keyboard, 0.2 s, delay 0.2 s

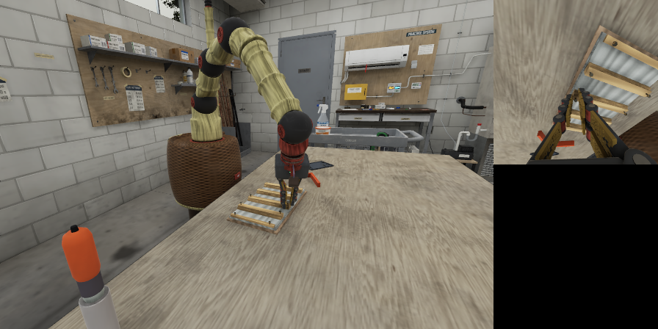R 125 333 665, 3 92 40, -100 0 7, 13. Base. Camera 1141, -1 29 96, 100 3 0

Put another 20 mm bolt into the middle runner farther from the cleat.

> r4
